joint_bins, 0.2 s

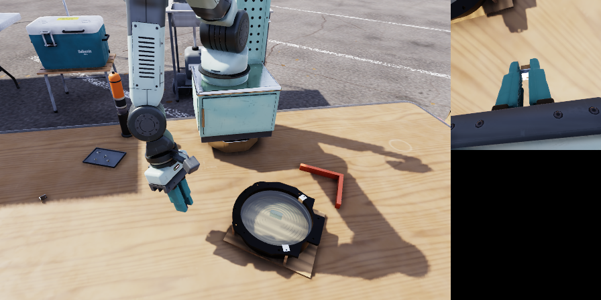R joints 33 45 0 121 54 21 43, 378 -195 95, 18 23 -95, 79 -62 0, 14. Camera 814 -186 591, -77 16 -62, 18 98 2

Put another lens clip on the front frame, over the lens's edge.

88 128 112 119 95 136 137 29
